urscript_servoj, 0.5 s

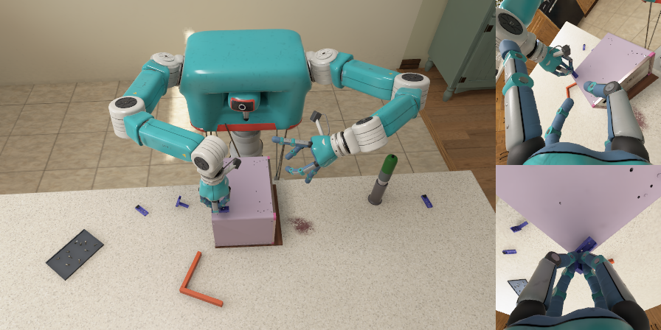R joints 101 36 -74 72 101 -95 58, 535 -95 200, 0 1 -100, 100 1 0, 4, tips 0 -8 122, 4 0 123, 0 10 122, -7 0 122. L joints 95 63 -69 86 -31 64 -148, 498 104 332, -9 -84 -54, -99 10 0, 26, tips 0 20 123, 93 0 111, 0 -19 123, -91 0 113. Torso joints 338. Base. Camera 1151 -21 1088, -65 2 -76, 3 100 -1
servoj([1.7697, 0.6256, -1.2861, 1.2652, 1.7583, -1.6582, 1.0114]) # right
rq_move(246) # right
set_thumb([0.000, -0.008, 0.122]) # right
set_index([0.004, 0.000, 0.123]) # right
set_middle([0.000, 0.010, 0.122]) # right
set_ring([-0.007, 0.000, 0.122]) # right
servoj([1.6659, 1.1055, -1.2042, 1.5094, -0.5425, 1.1230, -2.5750]) # left
rq_move(203) # left
set_thumb([0.000, 0.020, 0.123]) # left
set_index([0.093, 0.000, 0.111]) # left
set_middle([0.000, -0.019, 0.123]) # left
set_ring([-0.091, 0.000, 0.113]) # left
set_torso([0.338])
set_base([0.000, 0.000, 0.0000])

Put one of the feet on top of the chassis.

servoj([1.7443, 0.6444, -1.2795, 1.2985, 1.7505, -1.6235, 1.0362]) # right
rq_move(255) # right
set_thumb([0.001, 0.008, 0.112]) # right
set_index([-0.018, -0.004, 0.107]) # right
set_middle([0.002, -0.006, 0.112]) # right
set_ring([0.012, -0.005, 0.109]) # right
rq_move(202) # left
set_index([0.096, 0.000, 0.108]) # left
set_middle([0.000, -0.020, 0.123]) # left
set_ring([-0.096, 0.000, 0.109]) # left
